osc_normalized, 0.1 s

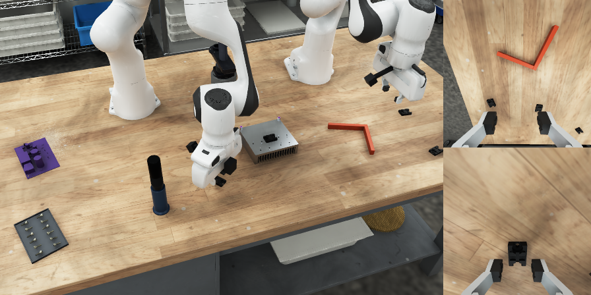R 503 -179 30, 0 0 -100, -61 79 0, 37. L 480 383 190, 1 0 -100, -100 0 -1, 52. Camera 1307 -427 917, -70 22 -68, 30 95 0

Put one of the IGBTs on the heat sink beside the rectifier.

[0.002, 0.000, -0.020, 0.000, 0.000, 0.000, 0.08, 0.000, 0.000, 0.000, 0.000, 0.000, 0.000, -0.29]
